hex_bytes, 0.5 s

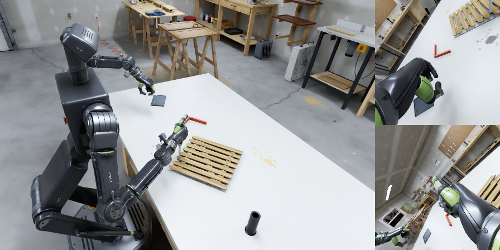R -27 712 1008, -24 -11 96, 96 -15 22, 0, tips 67 94 79, 22 35 65, 5 32 58, -12 29 53, -27 35 68. L -221 769 1351, 0 100 -1, -99 0 12, 4, tips 18 -33 106, 18 -61 108, 7 -44 74, -10 -40 66, -21 -39 59. Base. Camera 942, 2 59 81, 100 -4 0

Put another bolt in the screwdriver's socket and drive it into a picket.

87996E6F2800800800FF6800800800800800800800800800800800800800800800800800800800800800F51800800800800800800800800800800800800800800800800800800
